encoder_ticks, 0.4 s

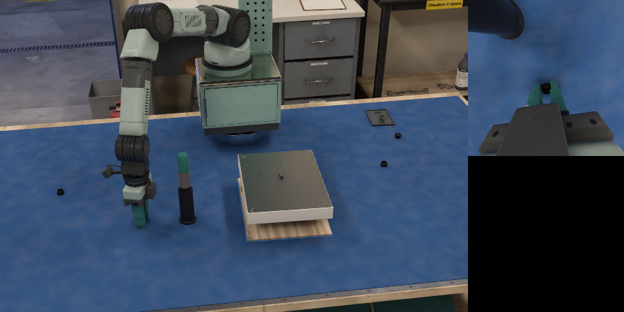R joints 41 66 13 85 -24 31 -88, 456 -321 14, 1 0 -100, 95 -31 1, 20. Camera 1823 -196 1024, -85 8 -52, 11 99 -3
2518,2799,2199,3018,1779,2406,1051,20

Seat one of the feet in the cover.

2525,2758,2210,3037,1785,2430,1047,16
